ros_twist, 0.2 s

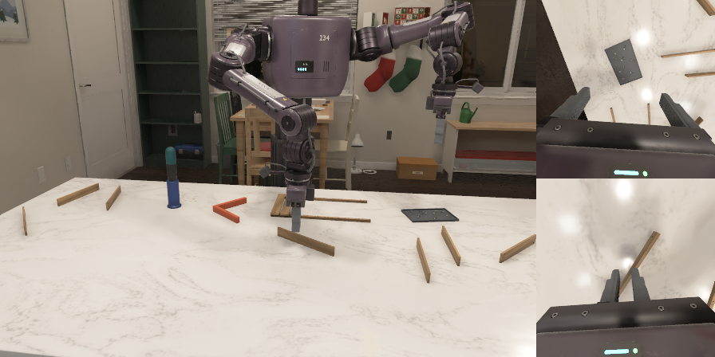R 564 -179 819, 0 -1 -100, -94 35 0, 18. L 462 290 1021, 0 0 -100, 82 -57 0, 110. Base. Camera 1554 -480 1273, -93 21 -30, 22 98 0

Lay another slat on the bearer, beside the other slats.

right_twist: {linear: {x: -0.049, y: 0.019, z: -0.011}, angular: {x: 0.04, y: -0.01, z: -1.56}}
right_gripper: {position: 0.018}
left_twist: {linear: {x: 0.000, y: 0.000, z: 0.000}, angular: {x: 0.00, y: 0.00, z: 0.00}}
left_gripper: {position: 0.110}
cmd_vel: {linear: {x: 0.000, y: 0.000}, angular: {z: 0.00}}
